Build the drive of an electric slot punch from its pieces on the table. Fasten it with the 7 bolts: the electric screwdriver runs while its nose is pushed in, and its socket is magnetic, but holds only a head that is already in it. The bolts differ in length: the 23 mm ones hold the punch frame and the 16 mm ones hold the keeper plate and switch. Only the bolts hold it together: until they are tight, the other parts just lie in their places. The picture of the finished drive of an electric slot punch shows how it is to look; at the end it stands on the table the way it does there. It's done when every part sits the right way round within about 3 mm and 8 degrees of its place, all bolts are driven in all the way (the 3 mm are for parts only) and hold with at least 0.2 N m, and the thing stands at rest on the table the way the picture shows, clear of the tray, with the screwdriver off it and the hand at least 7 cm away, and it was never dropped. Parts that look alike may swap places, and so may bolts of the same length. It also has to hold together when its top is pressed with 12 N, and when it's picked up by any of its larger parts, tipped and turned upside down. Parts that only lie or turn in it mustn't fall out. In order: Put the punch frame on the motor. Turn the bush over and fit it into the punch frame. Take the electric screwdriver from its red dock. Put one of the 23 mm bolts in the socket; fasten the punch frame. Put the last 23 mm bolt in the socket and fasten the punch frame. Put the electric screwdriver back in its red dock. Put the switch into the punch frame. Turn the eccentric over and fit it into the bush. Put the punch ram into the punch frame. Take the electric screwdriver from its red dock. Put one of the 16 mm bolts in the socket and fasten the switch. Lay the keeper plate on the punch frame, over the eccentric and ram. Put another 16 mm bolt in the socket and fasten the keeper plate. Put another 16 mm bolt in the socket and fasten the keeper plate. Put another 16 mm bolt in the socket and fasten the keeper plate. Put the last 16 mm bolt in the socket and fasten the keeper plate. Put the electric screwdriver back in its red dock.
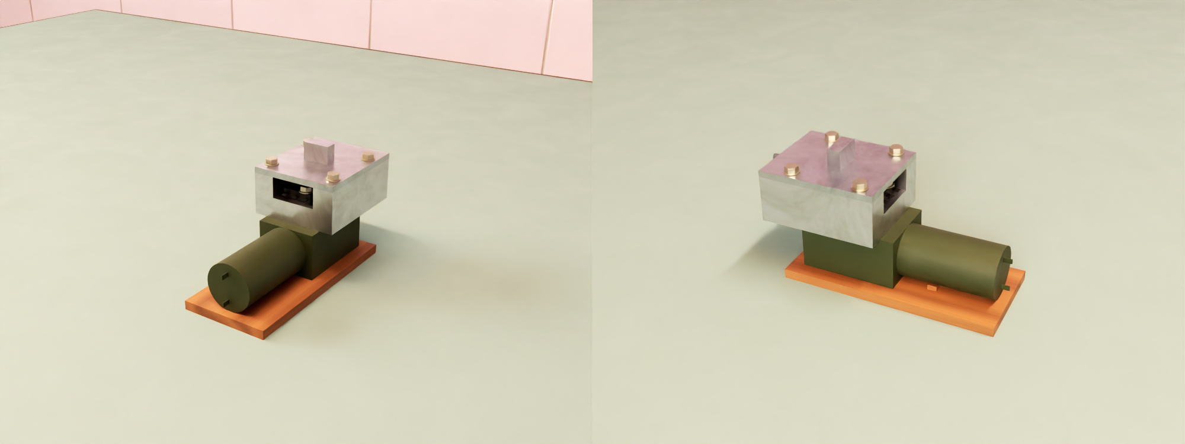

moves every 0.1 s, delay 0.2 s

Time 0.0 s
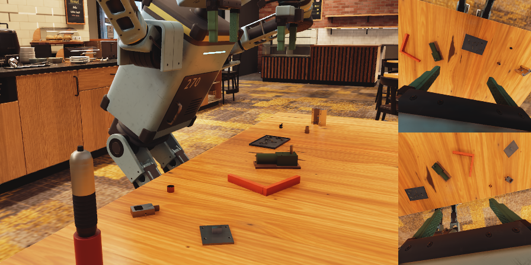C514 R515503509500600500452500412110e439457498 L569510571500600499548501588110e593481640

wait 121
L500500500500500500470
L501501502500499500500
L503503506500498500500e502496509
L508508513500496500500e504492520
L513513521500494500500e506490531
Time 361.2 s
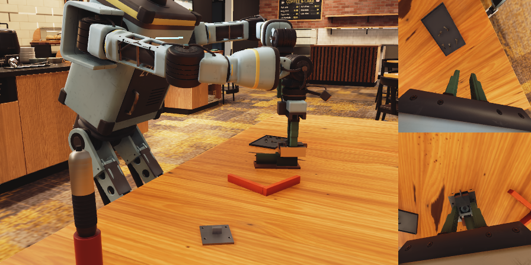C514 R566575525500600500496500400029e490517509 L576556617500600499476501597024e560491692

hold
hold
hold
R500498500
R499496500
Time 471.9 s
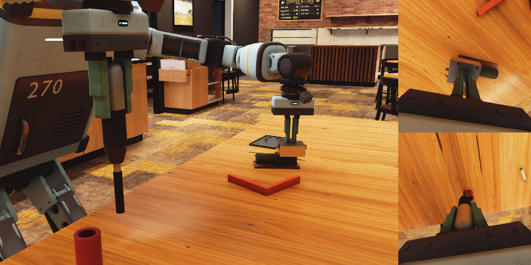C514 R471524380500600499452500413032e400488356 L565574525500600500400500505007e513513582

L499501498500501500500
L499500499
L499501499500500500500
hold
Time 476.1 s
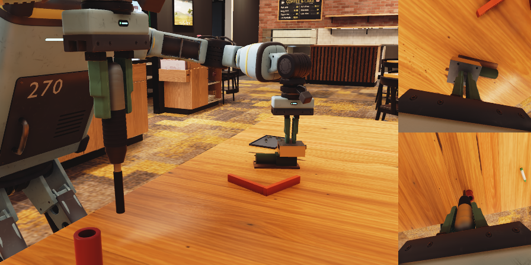C514 R471524380500600499452500413032e400488356 L564574525500600500400500505007e513513582

L500501500
hold
hold
hold
hold
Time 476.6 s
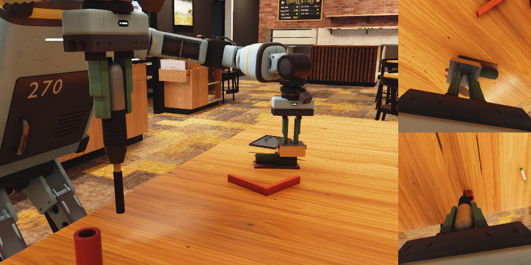C514 R471524380500600499452500413032e400488356 L564574525500600500400500505019e513513582

L499499500
L499498500
L500494500
L500489500
L499483499
L497479498500501500500
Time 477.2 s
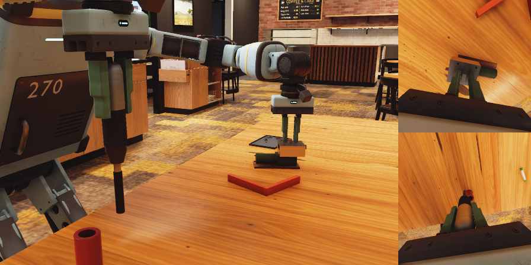C514 R471524380500600499452500413032e400488356 L564572525500600500400500505019e513512582

L490480491500509500500e501491499
L481484482500520501500
L473488473500529500500
L467492469501533500500
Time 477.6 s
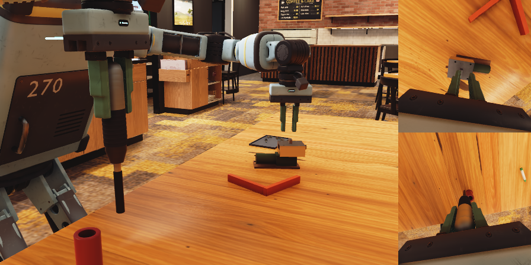C514 R471524380501600499452500413032e400488356 L561564522500600500401500515019e513510583

L466490466500535500500
L465489465500535501500e508496485
L469490469500531501500
L474493474500526500500
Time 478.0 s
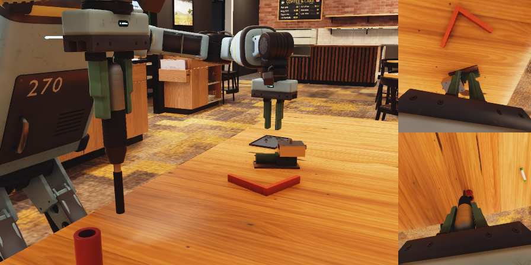C514 R471524380500600499452500413032e400487356 L547560508500600500421500561019e514509579

L482495483500518500500
L490498490500510501500
L496499495
hold
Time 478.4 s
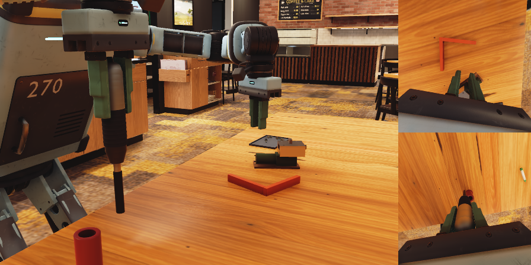C514 R471524380500600499452500413032e400488356 L537557498500600500447500585019e517508573

L500500501500500500500
hold
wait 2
B500503500
L500500500 B500506500
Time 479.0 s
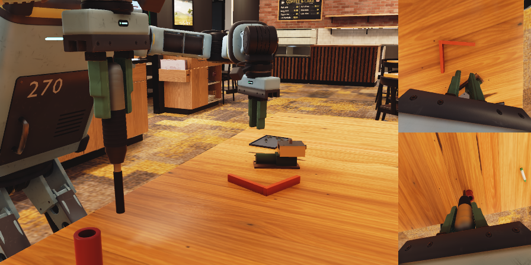C514 R471524380500600499452500413032e400488356 L536557498500600500448500586019e517508572

B500509500
B500512500
B500515500
B500518500
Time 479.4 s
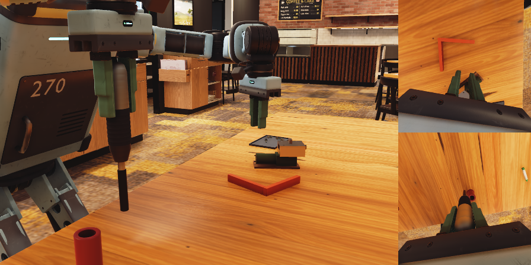C514 R472524383500600500452500413032e401488358 L537557500500600500448500586019e518508574

B500520500
B500523500
B500526500
B500528499
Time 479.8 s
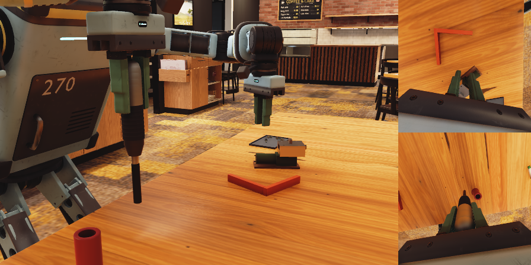C514 R476524390500600499452500413032e405488364 L541557507500600500448500586019e522508581

B500530499
B500532500
B500533500
B500535500
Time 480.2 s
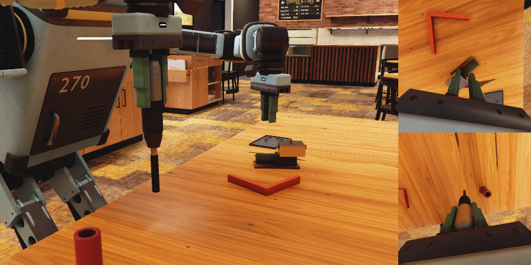C514 R483524403500600500451500413032e412488378 L548557520500600500448500586019e530508594

B500536500
B500537500
B500538500
B500539500
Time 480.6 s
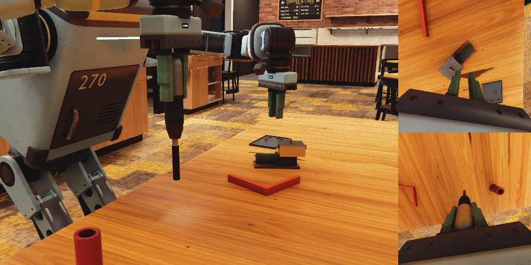C514 R490524415500600499451500413032e418488389 L555557532500600500448500586019e536508605

B500539499
B500538499
B500538500
B500538500
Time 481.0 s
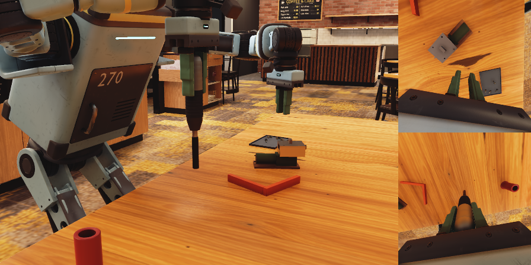C514 R499524432500600499451500413032e428488407 L565557549500600500449500586019e546508623

B500537500
B500536500
B500535500
B500534499
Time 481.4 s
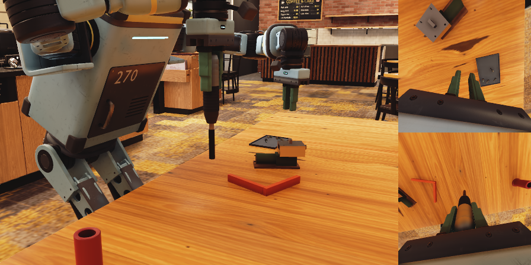C514 R507524446500600499451500413032e436488422 L573557563500600500449500586019e554508638

B500532499
B500530500
B500527500
B500525500
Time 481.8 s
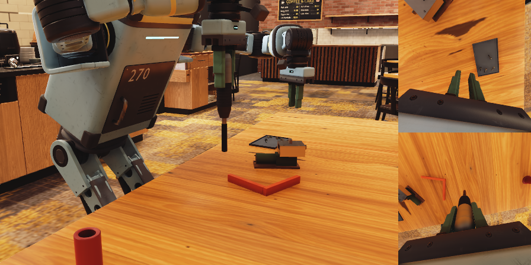C514 R514524459500600499451500413032e443488434 L580557576500600500449500586019e561508650

B500523500
B500520500
B500518500
B500515500
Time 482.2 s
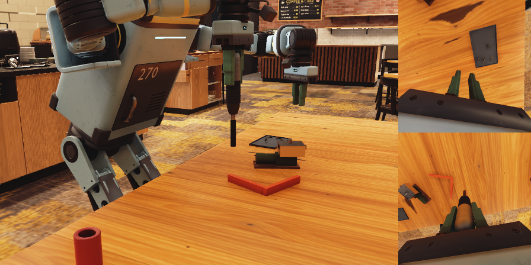C514 R519524468500600499451500413032e448488443 L585557585500600500449500586019e566508659

B500512500
B500508500
B500505500
hold
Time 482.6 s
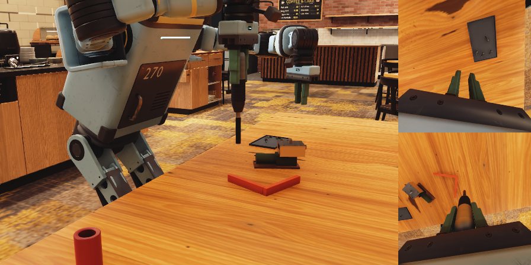C514 R522524472500600499451500413032e450488447 L587557589500600500449500586019e568508663

hold
hold
hold
hold
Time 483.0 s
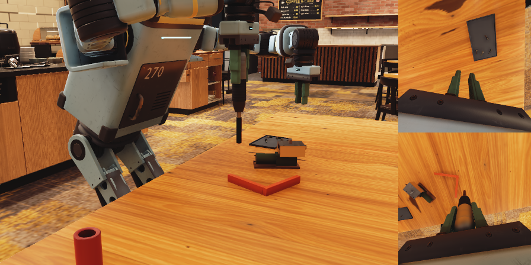C514 R522524472500600499451500413032e451488448 L587557590500600500449500586019e569508664

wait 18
R501499501 L499501501
R502499504500499500500 L498503502
R506498511500498500500 L495507504500501500500
R512496519500496500500 L489512508500502500500
R518494527500494500500 L482518512500503500500
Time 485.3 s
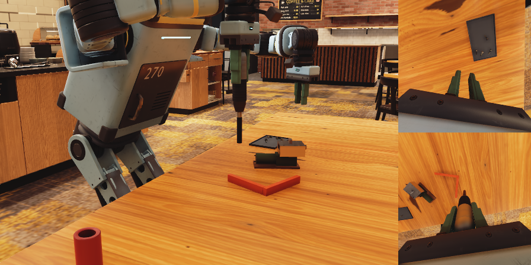C514 R523524474500600499452500412032e453488449 L587558590500600500449500586019e568509665

R521494534500492500500 L477523517500504500500
R523494539500491500500 L473527519500505500500
R525494542500490500500e536491520 L471529518500505500500
R526495542500490500500 L474527515500505500500e490506517
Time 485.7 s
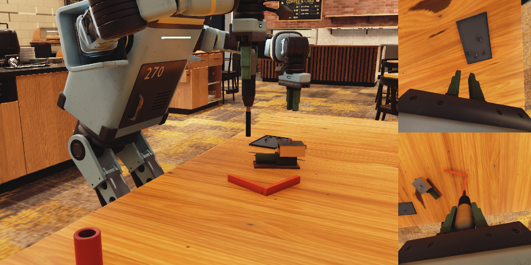C514 R531522487500600500461500408032e466486454 L578566596500600501453500589019e565512673

R526496540500491500500 L480521514500504501500
R527496539500491500500 L486515511
R527497540500491500500 L490511508500501500500
R528494541500490500500 L496504504
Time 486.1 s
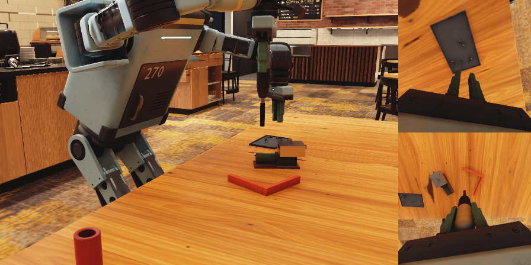C514 R543521505500600500475499403032e482483465 L568577603500600501459499591019e561515680

R527493542500490500500
R526493541500491500500
R525492540500491500500e524492540
R522493537500491500500
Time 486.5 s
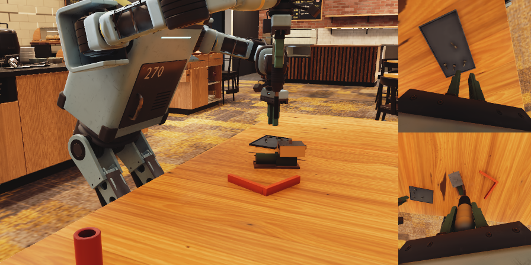C514 R555519523499600499490499401032e496481482 L567579605500600500460500592019e560515681

R518494532500493499500
R513497523500495499500
R509496513500497499500
R505498506500498500500
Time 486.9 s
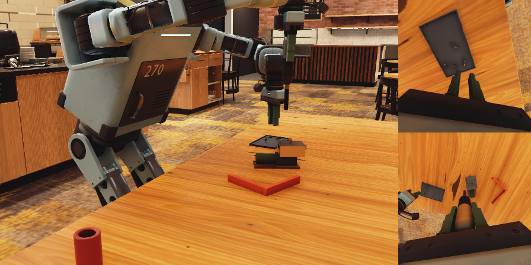C514 R564516538499600499502499400032e504479496 L567579605500600500460500592019e560514681

R502498502
R500498501
hold
R499499500
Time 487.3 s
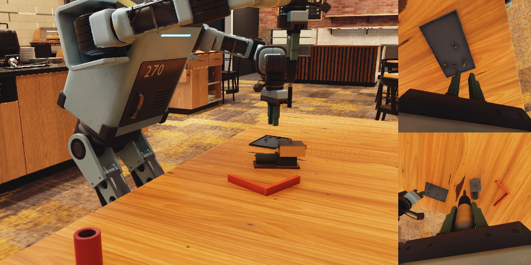C514 R566516541499600499504499400032e505479499 L567579604500600500460500592019e560514681

hold
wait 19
L500501500500501500489
L500503499
L499508498
